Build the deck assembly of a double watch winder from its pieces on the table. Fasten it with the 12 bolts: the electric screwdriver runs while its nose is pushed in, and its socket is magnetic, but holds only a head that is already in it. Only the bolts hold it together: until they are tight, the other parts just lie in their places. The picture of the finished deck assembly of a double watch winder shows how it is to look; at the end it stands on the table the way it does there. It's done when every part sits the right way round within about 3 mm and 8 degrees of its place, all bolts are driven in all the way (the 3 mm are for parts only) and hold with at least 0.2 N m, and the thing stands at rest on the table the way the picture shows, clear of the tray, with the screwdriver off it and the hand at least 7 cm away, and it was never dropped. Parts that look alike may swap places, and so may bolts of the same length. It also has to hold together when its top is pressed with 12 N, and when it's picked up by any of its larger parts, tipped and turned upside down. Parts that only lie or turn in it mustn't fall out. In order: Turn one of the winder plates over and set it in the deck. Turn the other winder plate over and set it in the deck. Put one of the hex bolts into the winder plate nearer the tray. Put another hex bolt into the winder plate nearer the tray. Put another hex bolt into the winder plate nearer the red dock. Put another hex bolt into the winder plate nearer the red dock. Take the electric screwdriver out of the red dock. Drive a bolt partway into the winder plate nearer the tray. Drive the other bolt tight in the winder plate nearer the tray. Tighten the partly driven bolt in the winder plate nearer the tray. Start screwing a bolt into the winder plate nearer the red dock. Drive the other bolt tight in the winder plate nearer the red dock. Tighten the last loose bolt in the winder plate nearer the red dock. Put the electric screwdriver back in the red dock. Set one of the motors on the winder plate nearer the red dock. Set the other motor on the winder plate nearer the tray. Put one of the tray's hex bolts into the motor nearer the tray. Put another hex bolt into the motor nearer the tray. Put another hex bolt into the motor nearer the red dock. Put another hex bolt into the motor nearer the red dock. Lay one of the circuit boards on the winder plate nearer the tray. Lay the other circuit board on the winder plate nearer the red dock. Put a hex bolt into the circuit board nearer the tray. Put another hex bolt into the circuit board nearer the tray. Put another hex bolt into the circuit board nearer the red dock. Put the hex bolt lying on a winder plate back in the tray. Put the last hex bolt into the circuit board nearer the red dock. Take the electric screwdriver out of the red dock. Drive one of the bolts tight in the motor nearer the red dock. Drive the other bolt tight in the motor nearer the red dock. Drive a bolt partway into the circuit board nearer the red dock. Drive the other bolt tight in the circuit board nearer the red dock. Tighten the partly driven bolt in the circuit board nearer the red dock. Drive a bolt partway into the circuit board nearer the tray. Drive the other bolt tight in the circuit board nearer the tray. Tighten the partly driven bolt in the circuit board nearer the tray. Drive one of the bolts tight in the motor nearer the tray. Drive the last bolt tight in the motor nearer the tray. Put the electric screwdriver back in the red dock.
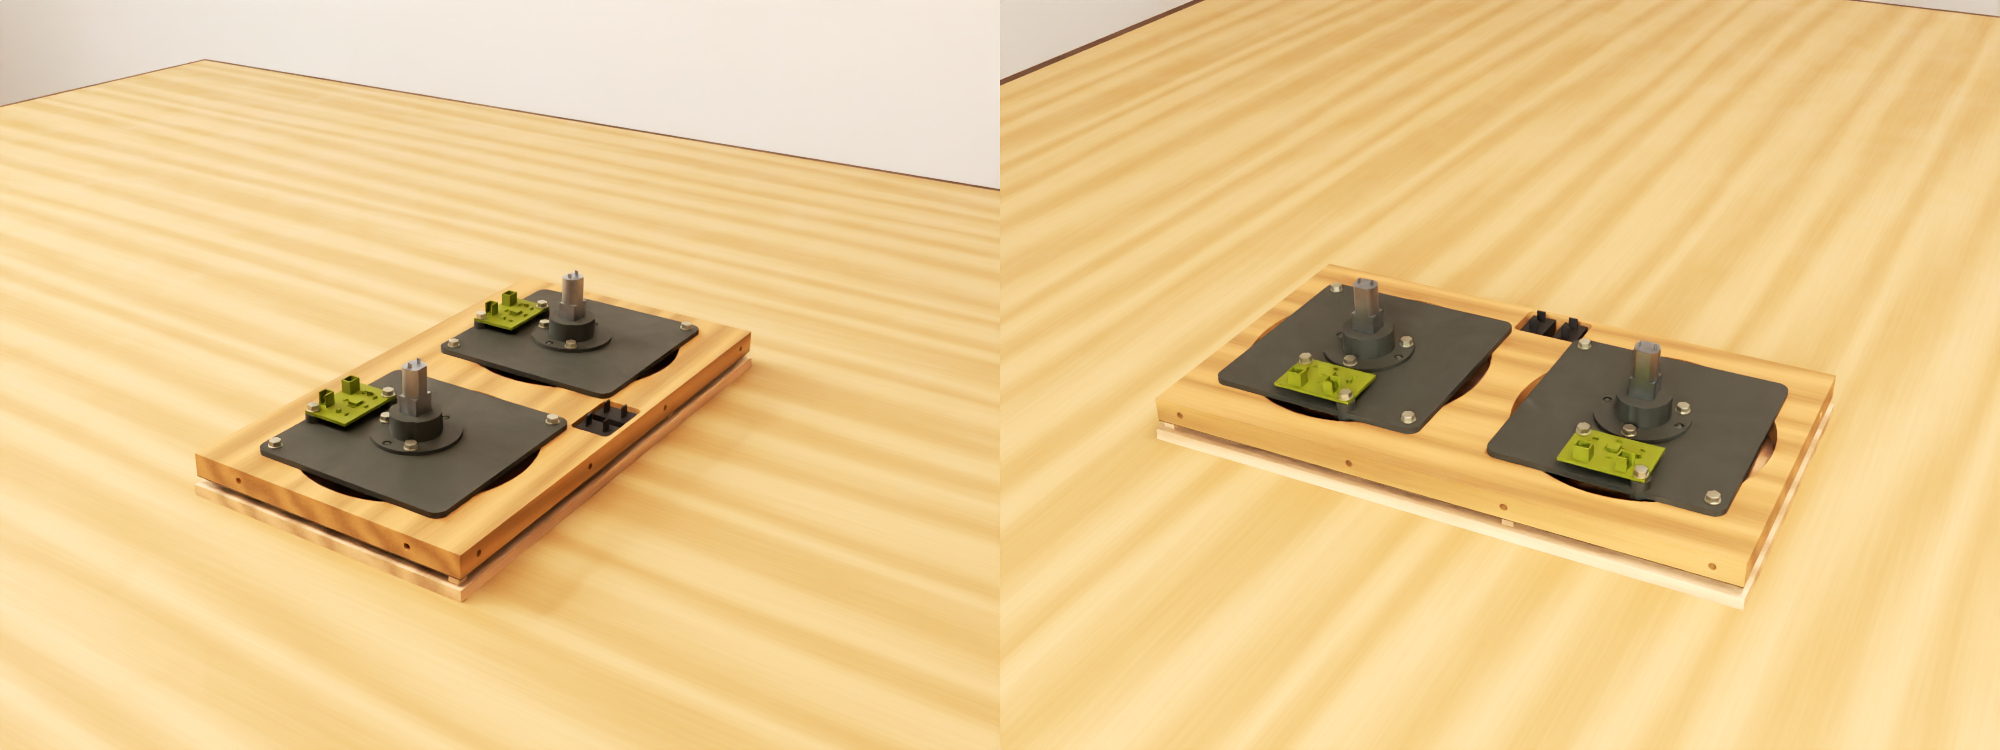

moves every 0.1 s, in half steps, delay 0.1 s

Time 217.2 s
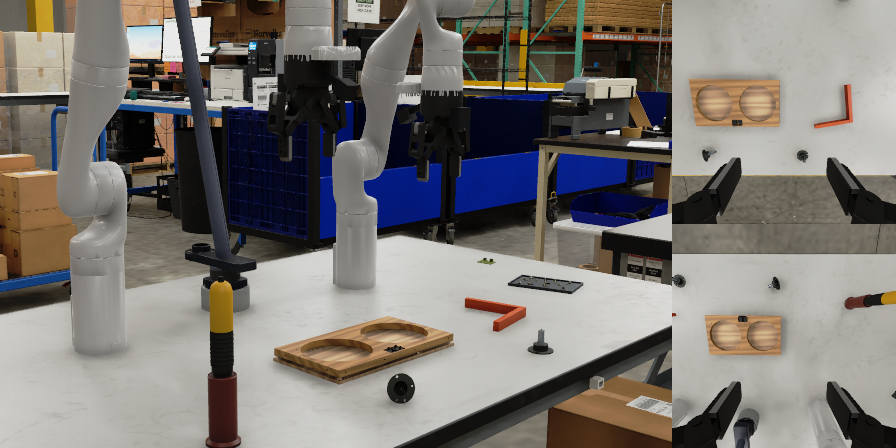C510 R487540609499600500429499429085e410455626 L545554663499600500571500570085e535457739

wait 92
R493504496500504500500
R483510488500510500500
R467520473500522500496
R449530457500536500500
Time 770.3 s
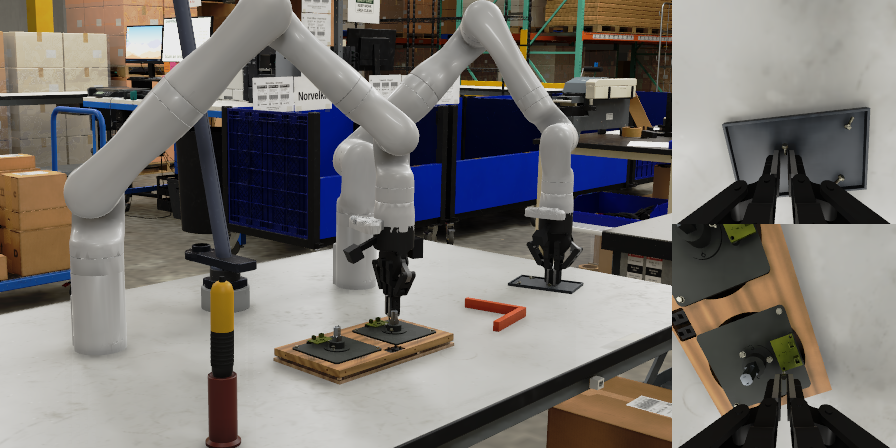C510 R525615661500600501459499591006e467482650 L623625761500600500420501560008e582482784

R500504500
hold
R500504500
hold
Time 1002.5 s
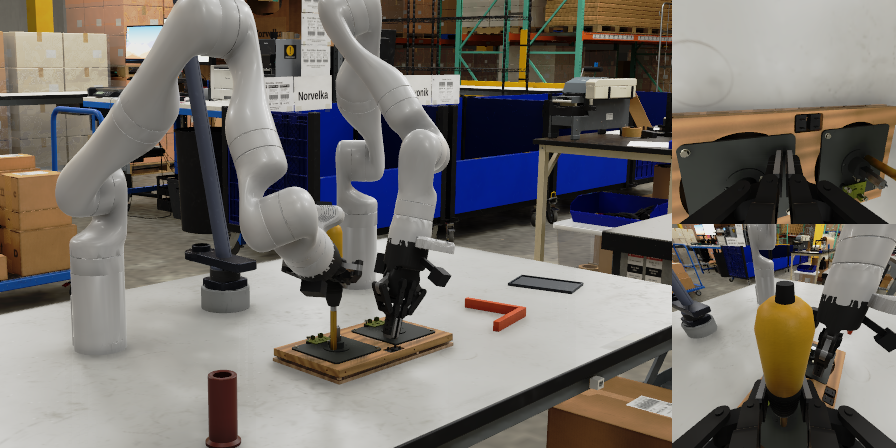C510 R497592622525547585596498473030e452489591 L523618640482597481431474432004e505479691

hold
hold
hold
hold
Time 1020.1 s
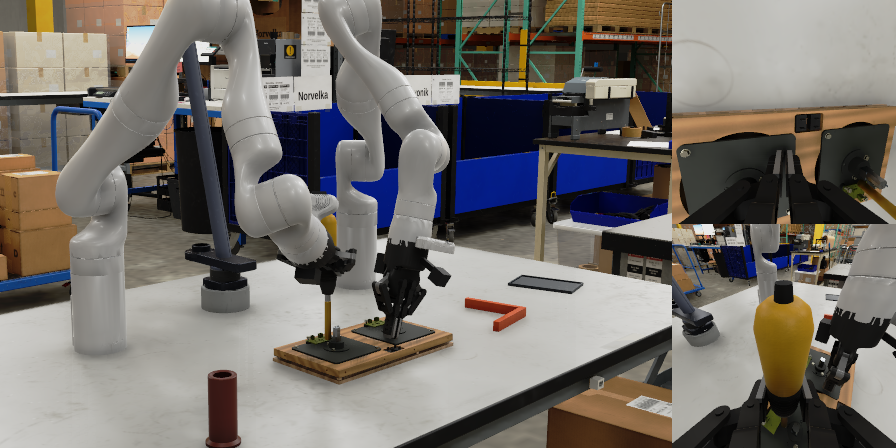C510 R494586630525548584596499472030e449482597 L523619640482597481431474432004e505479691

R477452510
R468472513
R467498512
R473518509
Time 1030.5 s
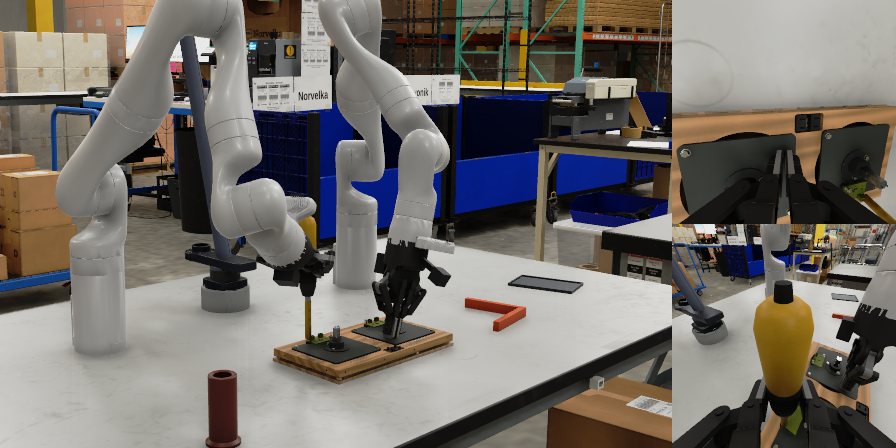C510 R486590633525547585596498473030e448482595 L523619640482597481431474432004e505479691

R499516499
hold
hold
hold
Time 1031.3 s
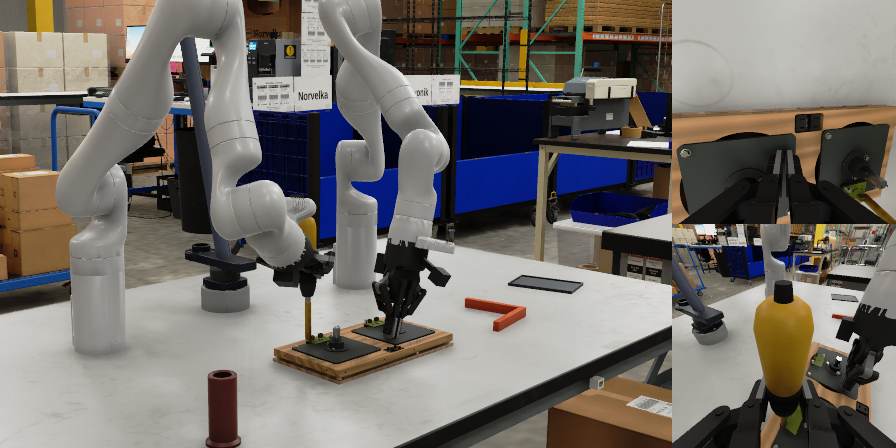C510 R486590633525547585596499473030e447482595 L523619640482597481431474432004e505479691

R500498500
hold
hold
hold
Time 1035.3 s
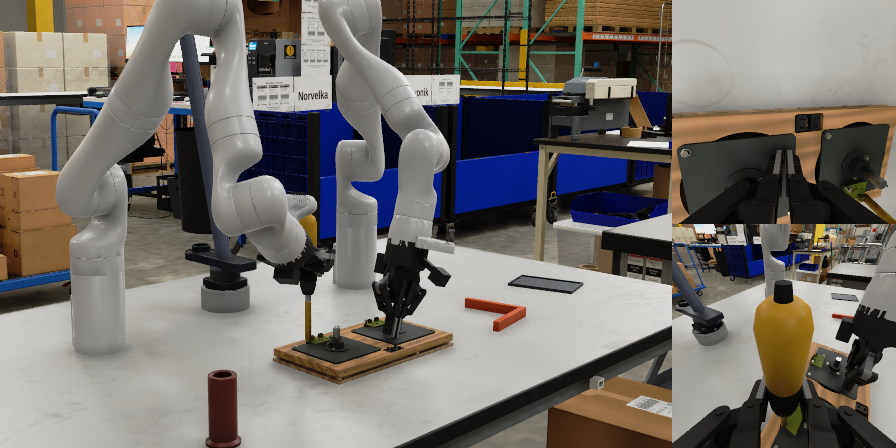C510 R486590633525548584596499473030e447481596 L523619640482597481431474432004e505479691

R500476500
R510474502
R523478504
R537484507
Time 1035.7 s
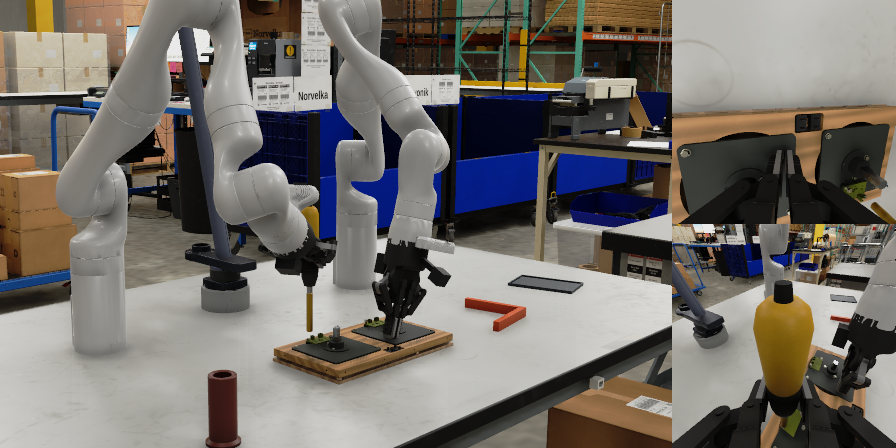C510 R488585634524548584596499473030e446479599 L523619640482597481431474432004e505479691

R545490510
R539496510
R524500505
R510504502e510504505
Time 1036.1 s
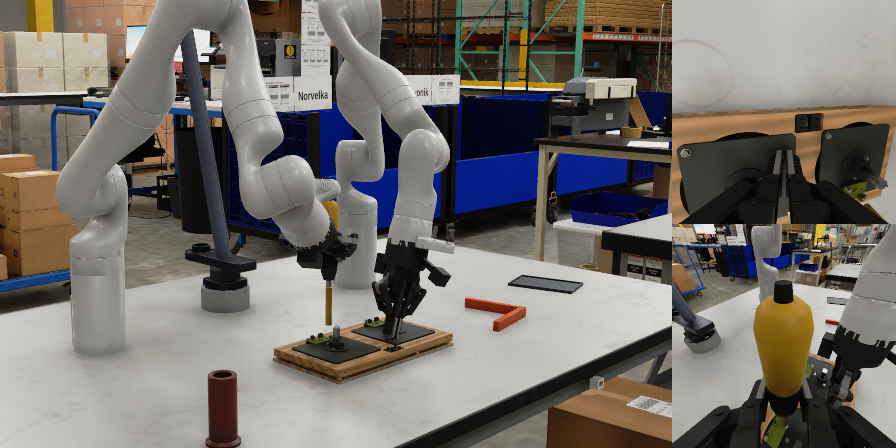C510 R496584635524548584596499473030e449480600 L523619640482597481431474432004e505479691

R501506501
hold
R500500500
hold
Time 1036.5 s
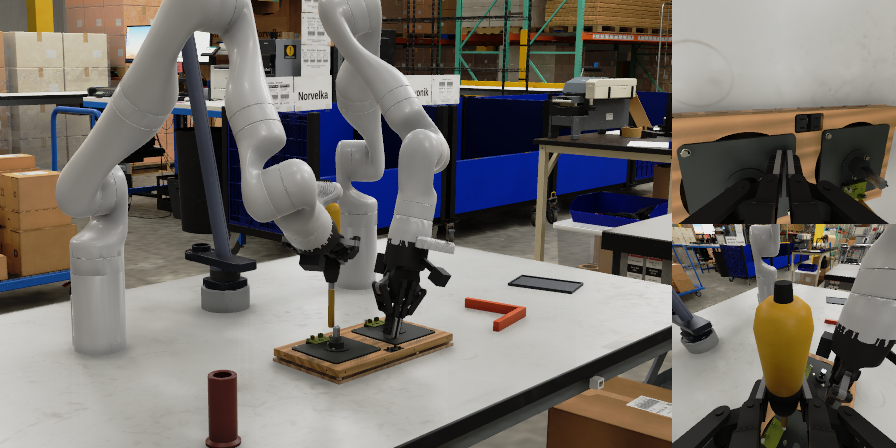C510 R496585635524548584596499473030e450480601 L523619640482597481431474432004e505479691

hold
hold
hold
hold
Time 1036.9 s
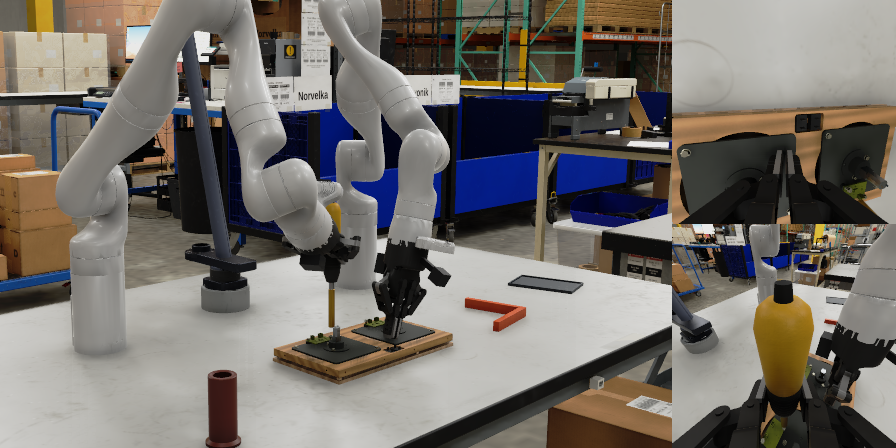C510 R496585635524548584596499473030e450480601 L523619640482597481431474432004e505479691

hold
hold
hold
hold
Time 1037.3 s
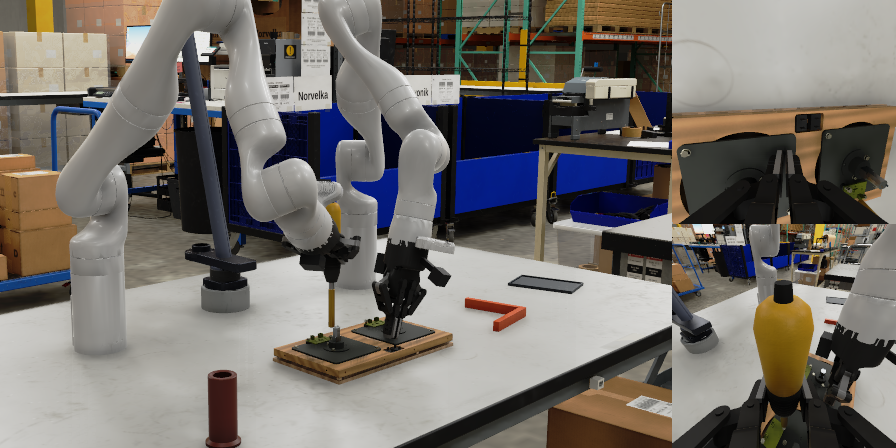C510 R496585635524548584596499473030e450480601 L523619640482597481431474432004e505479691

hold
hold
hold
hold
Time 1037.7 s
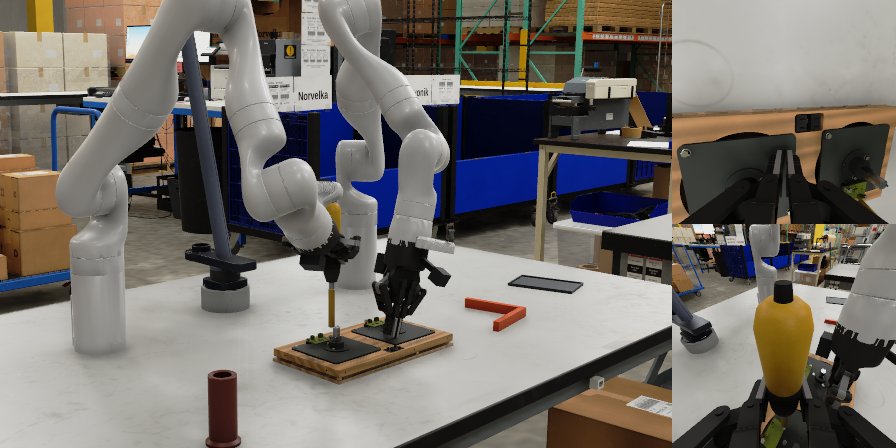C510 R496585635524548584596499473030e450480601 L523619640482597481431474432004e505479691

hold
hold
hold
hold
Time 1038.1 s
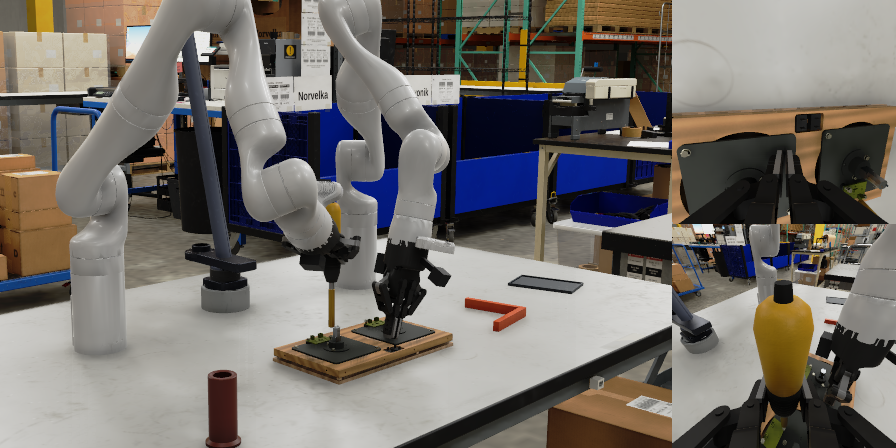C510 R496585635524548584596499473030e450480601 L523619640482597481431474432004e505479691

hold
hold
hold
hold
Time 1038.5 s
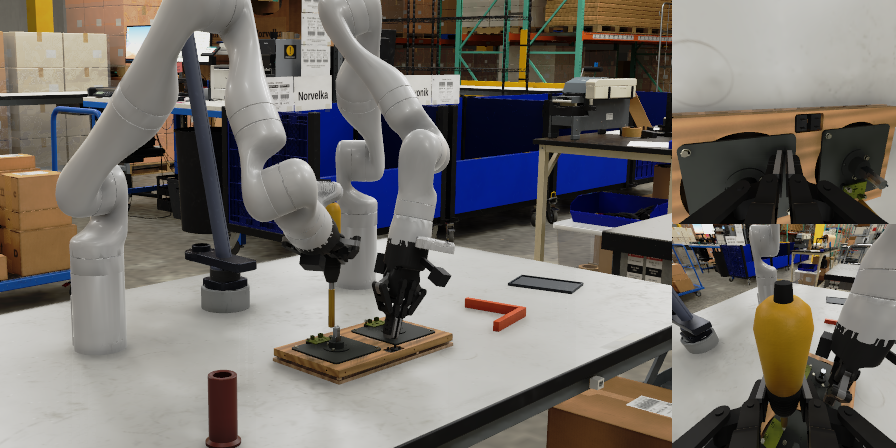C510 R496585635524548584596499473030e450480601 L523619640482597481431474432004e505479691

hold
hold
hold
hold
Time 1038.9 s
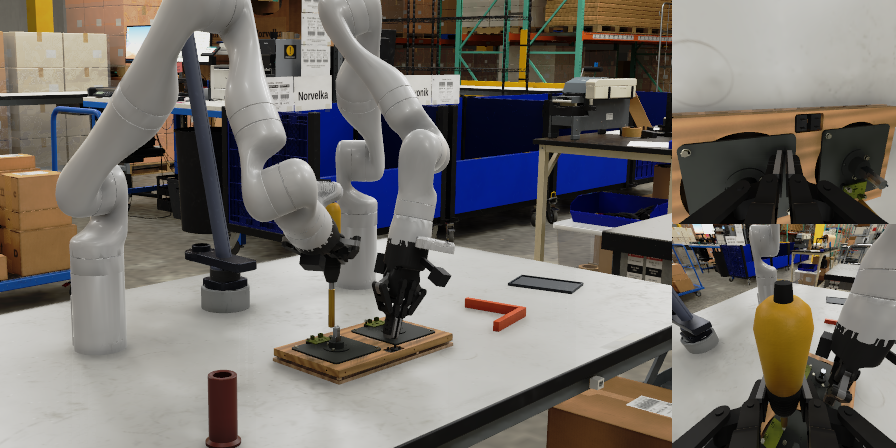C510 R496585635524548584596499473030e450480601 L523619640482597481431474432004e505479691

hold
hold
hold
hold
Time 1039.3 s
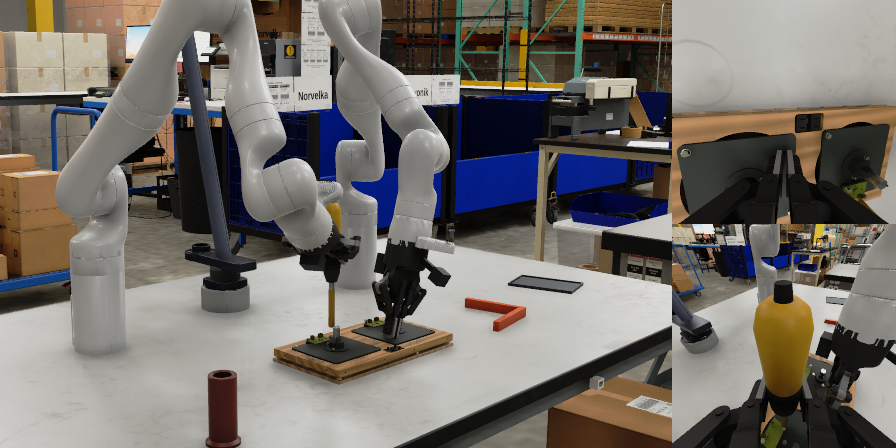C510 R496585635524548584596499473030e450480601 L523619640482597481431474432004e505479691

hold
hold
hold
hold
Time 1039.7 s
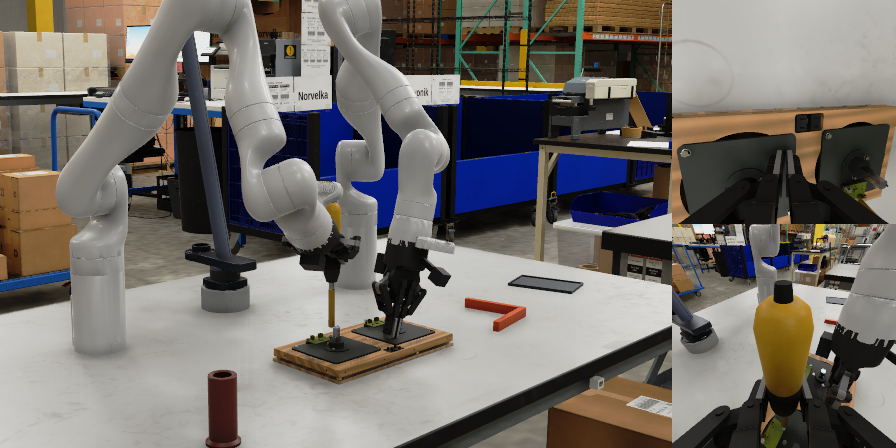C510 R496585635524548584596499473030e450480601 L523619640482597481431474432004e505479691

hold
hold
R500500497503500500500
R500504489508500500500
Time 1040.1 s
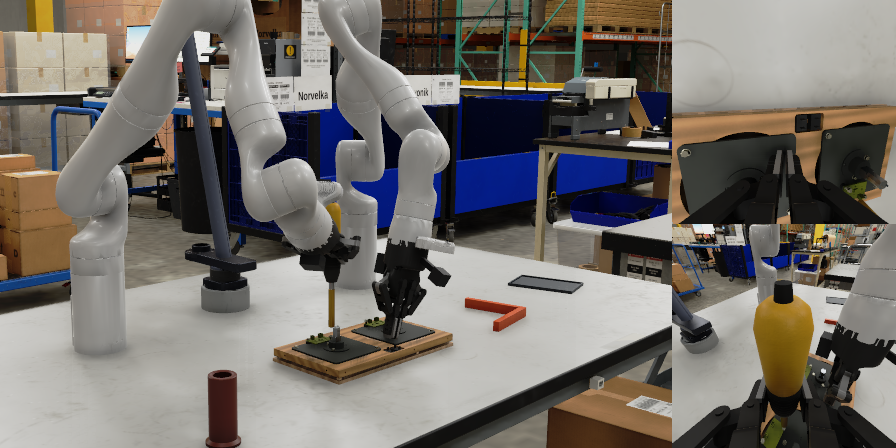C510 R496585635524548585596499473030e450481600 L523619640482597481431474432004e505479691

R501506477514500501500
R502508470521500502500
R502510470525500504500
R501512475524500502500
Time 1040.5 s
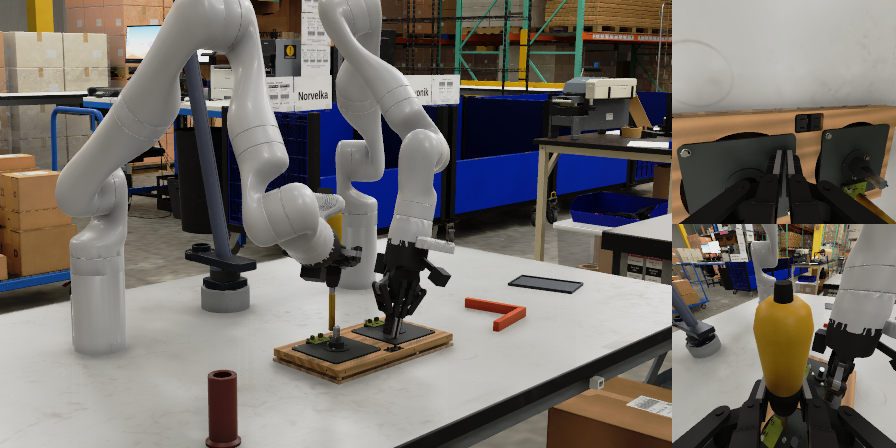C510 R497587630523536590596505473030e454491590 L523619640482597481431474432004e505479691

R502512482520500501500
R503510489513500502500
R502508496
R500504500
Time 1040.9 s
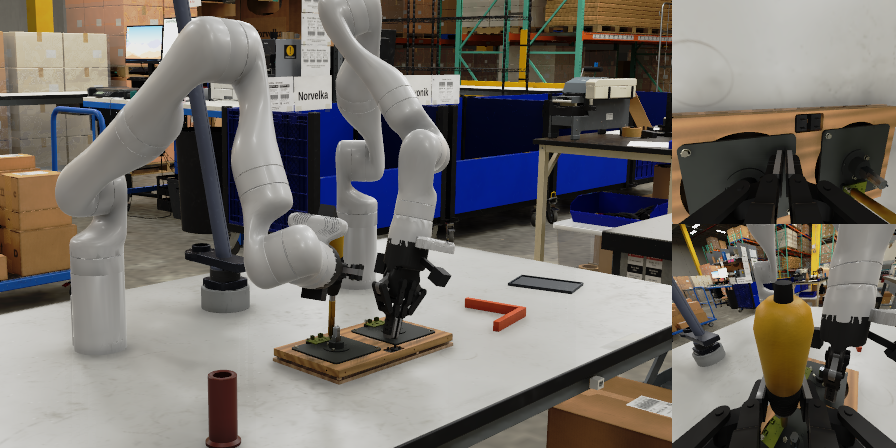C510 R497589627523527593596508474030e456499584 L523619640482597481431474432004e505479691

R499506501
R497506503
R497508503
R498510504500500500500
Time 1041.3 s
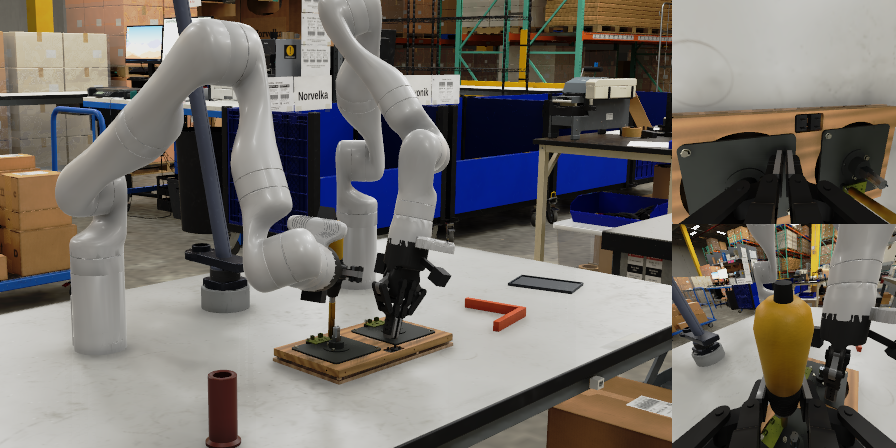C510 R497589627523527593596508474030e456499583 L523619640482597481431474432004e505479691

R500510503
hold
hold
R497508500
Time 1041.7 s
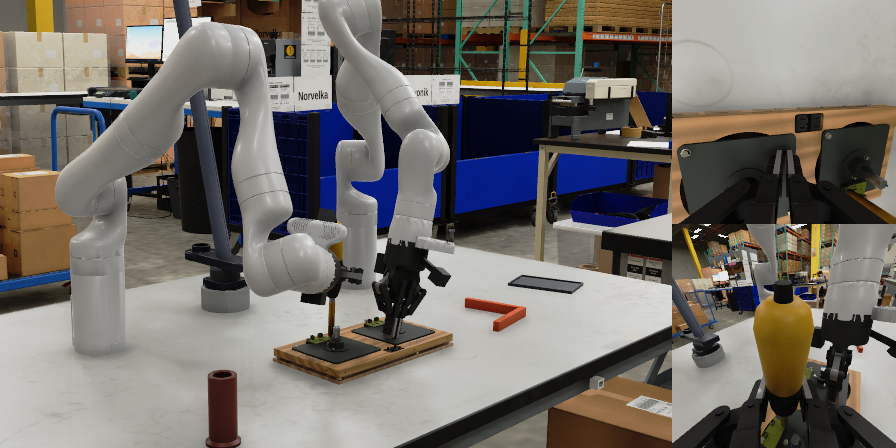C510 R497590628523526594596508474030e456500583 L523619640482597481431474432004e505479691

hold
hold
R499506499496500501500
R497506506490500501500
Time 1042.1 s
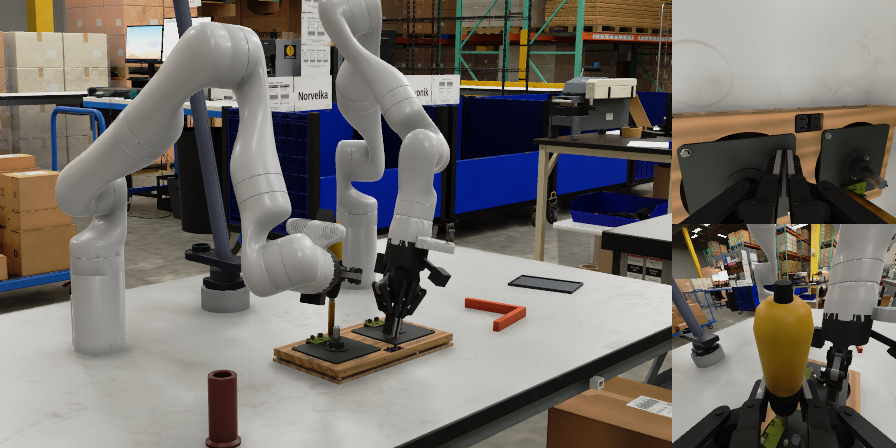C510 R496590628524526594596508474030e456500583 L523619640482597481431474432004e505479691

R497504514483500499500
R498504518479500501500
R499504517479500501500
R497504517482500501500
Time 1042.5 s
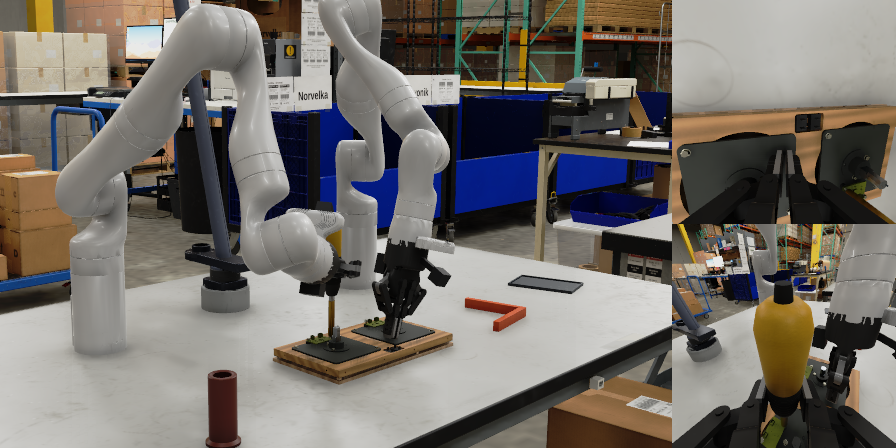C510 R496590631524537590596504473030e454492590 L523619640482597481431474432004e505479691

R495502518483500499500
R495504518483500499500
R497506517486498499500
R497506508492498500500
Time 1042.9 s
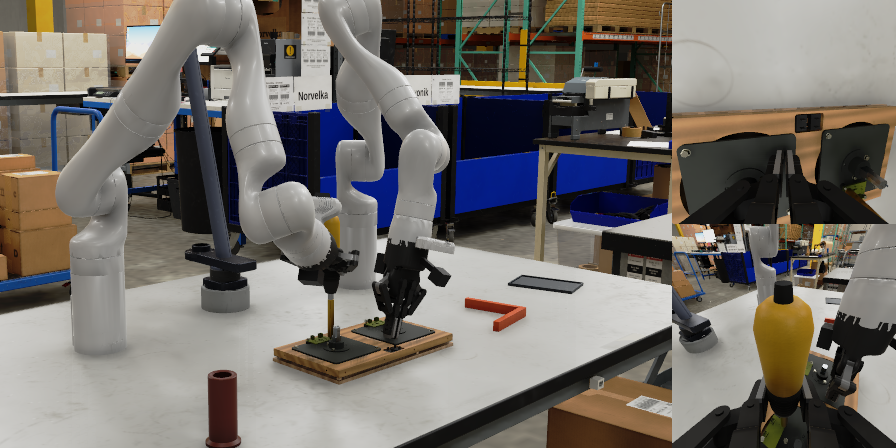C510 R496589635525546585596499472030e452484597 L523619640482597481431474432004e505479691

R497506503496500501500
hold
hold
hold
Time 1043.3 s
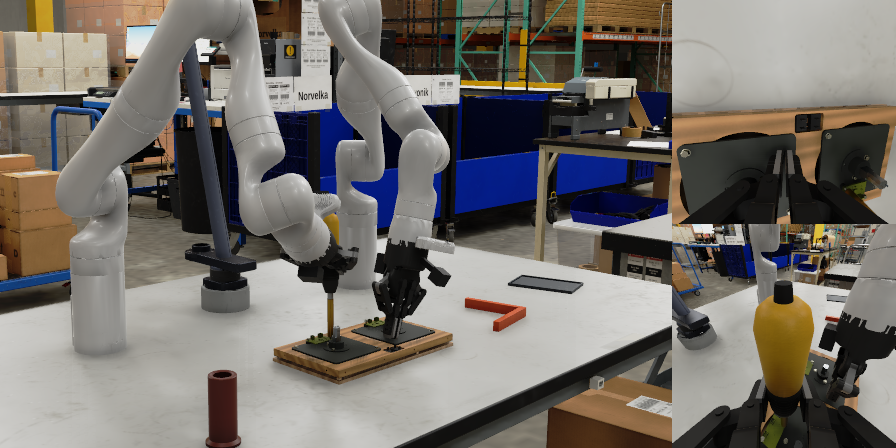C510 R496589635525548584596498472030e451483598 L523619640482597481431474432004e505479691

hold
hold
hold
R499508499
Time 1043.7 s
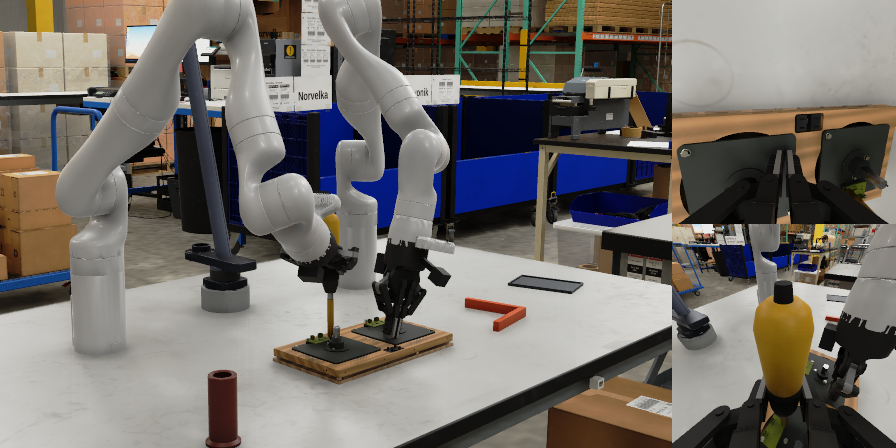C510 R496589635525548584596498473030e452483598 L523619640482597481431474432004e505479691

R497510497
R497512497
R499512499
hold
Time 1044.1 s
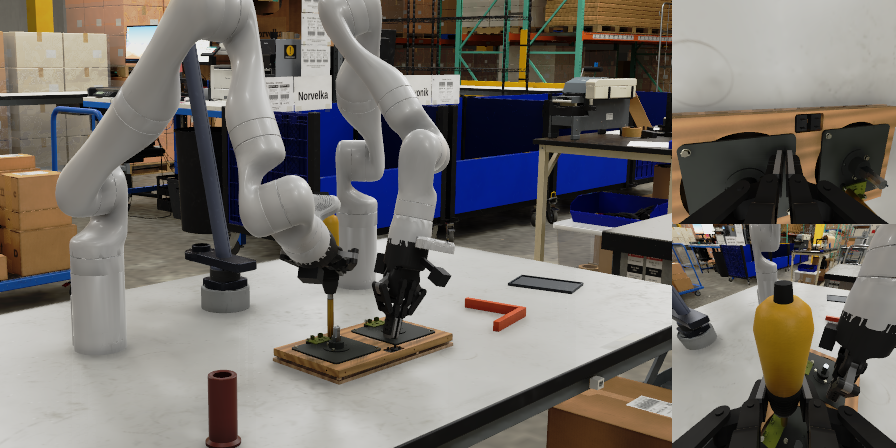C510 R496590635525547584596498473030e452484598 L523619640482597481431474432004e505479691

R497512500
hold
R496510498
hold
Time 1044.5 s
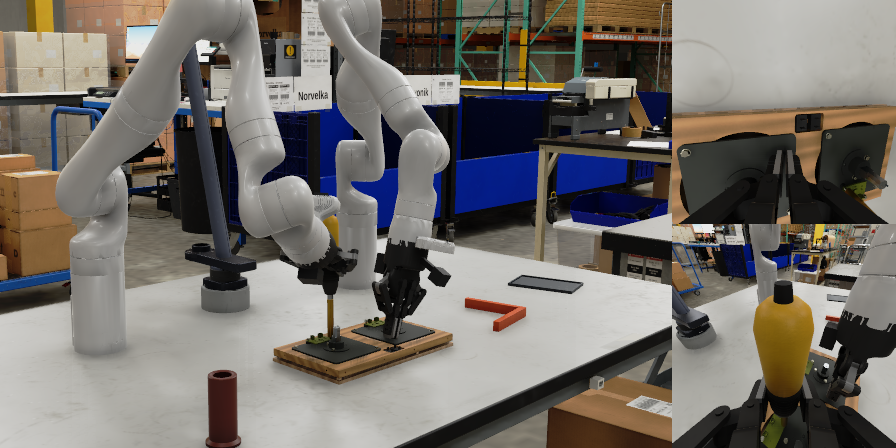C510 R495590635525548584596498473030e452483598 L523619640482597481431474432004e505479691

R497512497
R499512499
hold
hold
